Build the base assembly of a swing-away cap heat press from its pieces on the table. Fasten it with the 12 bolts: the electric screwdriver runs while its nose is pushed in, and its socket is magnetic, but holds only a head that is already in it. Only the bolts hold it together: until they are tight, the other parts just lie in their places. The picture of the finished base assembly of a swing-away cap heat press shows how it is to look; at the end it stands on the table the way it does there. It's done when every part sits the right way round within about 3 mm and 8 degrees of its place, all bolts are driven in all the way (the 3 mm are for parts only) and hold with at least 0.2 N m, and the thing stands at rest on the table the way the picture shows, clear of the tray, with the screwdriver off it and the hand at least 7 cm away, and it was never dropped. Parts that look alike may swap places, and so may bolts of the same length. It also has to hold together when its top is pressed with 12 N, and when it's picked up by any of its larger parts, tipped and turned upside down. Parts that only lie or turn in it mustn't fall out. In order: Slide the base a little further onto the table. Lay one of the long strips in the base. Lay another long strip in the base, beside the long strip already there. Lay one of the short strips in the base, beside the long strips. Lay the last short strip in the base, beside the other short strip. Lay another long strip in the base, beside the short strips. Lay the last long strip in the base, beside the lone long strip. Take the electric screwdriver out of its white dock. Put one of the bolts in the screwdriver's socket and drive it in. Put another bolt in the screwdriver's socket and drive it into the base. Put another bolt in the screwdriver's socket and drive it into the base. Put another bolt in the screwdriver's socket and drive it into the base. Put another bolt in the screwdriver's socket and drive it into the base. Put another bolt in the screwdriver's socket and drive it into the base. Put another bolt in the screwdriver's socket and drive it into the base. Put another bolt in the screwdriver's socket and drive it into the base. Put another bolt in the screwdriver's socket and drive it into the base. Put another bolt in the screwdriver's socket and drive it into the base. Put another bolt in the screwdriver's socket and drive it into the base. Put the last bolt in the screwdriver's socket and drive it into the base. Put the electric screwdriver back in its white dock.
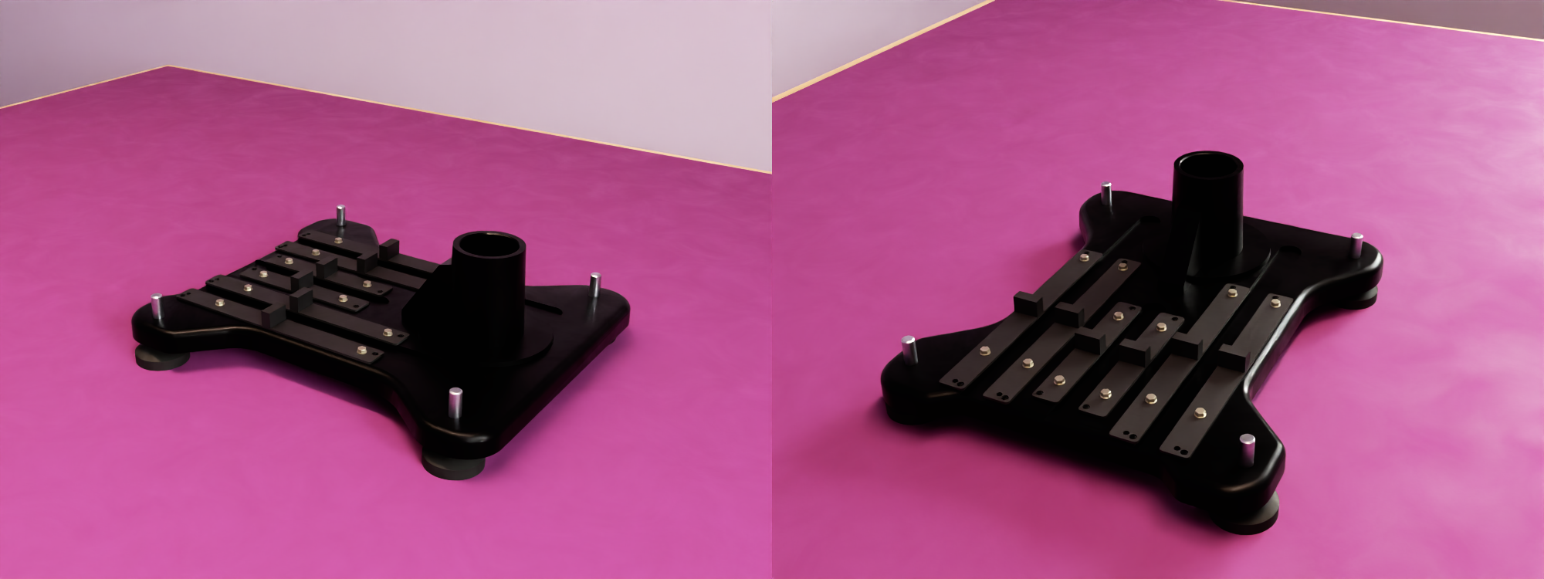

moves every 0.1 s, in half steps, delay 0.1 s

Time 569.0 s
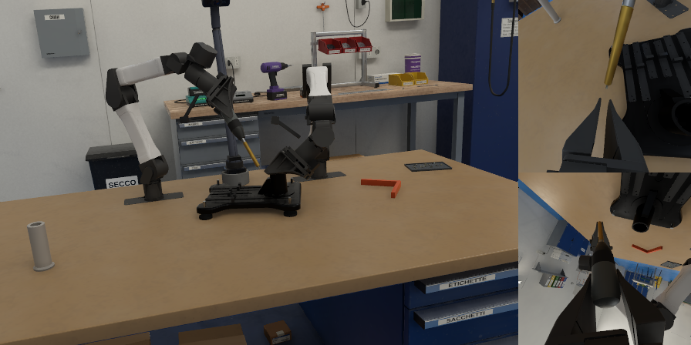C514 R475550604574556462513544589037 L498586583425565491521536591012

hold
hold
hold
hold
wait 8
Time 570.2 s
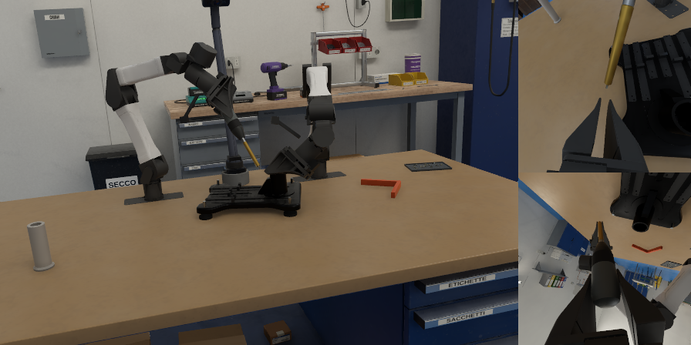C514 R475550604574556462513544589037 L498586583425565491521536591012

hold
hold
hold
hold
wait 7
